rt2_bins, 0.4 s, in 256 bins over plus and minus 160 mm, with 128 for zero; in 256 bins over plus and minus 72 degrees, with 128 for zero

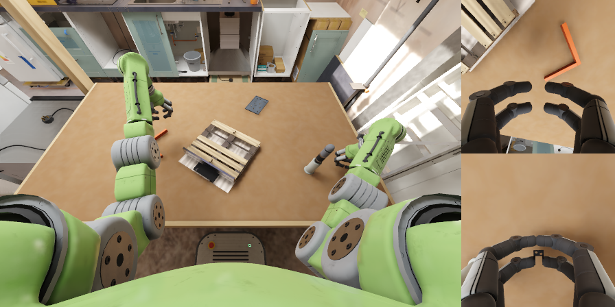R 462 -539 796, 3 -1 -100, -34 -94 0, 0, tips 18 -8 130, 18 4 130, -18 13 129, -18 -12 129. L 653 325 925, 12 2 -99, -28 96 -1, 17, tips 18 17 131, 18 -17 131, -18 -17 131, -18 17 131. Base. Head 0 58. Camera 103 -1 1470, 53 0 -85, 0 -100 0

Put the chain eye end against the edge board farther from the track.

0 180 178 129 128 128 161 255 128 128 128 128 128 128 128 128 128 128 128 128 128 128 128 128 128 128 219 128 128 128 128 128 128 128 128 128 128 128 128 128 128 128 128 128
